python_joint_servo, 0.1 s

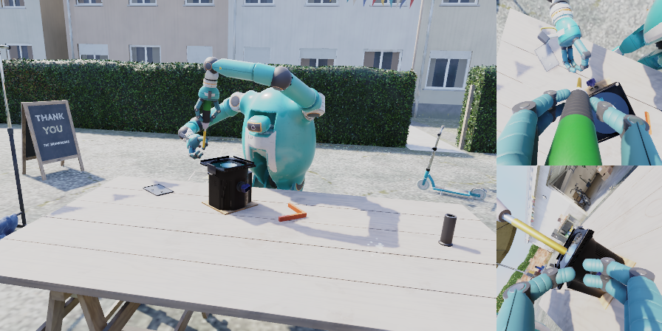R joints 18 63 -25 117 124 -33 78, 409 -127 219, 33 92 -21, 50 -36 -79, 10, tips 0 -14 130, 12 13 131, -12 13 131. L joints 116 31 -75 77 117 -86 32, 430 -78 382, -5 -20 -98, -77 63 -9, 26, tips 0 22 144, 12 -21 146, -12 -22 146. Torso joints 487. Base. Camera 1514 1061 587, -75 -61 -26, -64 77 3
right.servo_j([0.322, 1.095, -0.429, 2.047, 2.172, -0.573, 1.357])
right.gripper.move(0.010)
right.move_thumb(0.000, -0.014, 0.130)
right.move_index(0.012, 0.013, 0.131)
right.move_middle(-0.012, 0.013, 0.131)
left.servo_j([2.022, 0.546, -1.313, 1.347, 2.040, -1.505, 0.563])
left.gripper.move(0.026)
left.move_thumb(0.000, 0.022, 0.144)
left.move_index(0.012, -0.021, 0.146)
left.move_middle(-0.012, -0.022, 0.146)
torso.move(0.487)
base.move(0.000, 0.000, 0.000)

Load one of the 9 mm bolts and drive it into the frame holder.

right.servo_j([0.325, 1.106, -0.432, 2.043, 2.165, -0.577, 1.358])
left.servo_j([2.024, 0.545, -1.312, 1.343, 2.041, -1.508, 0.561])
left.gripper.move(0.011)
left.move_thumb(0.000, 0.003, 0.137)
left.move_index(0.012, -0.007, 0.141)
left.move_middle(-0.012, -0.004, 0.139)
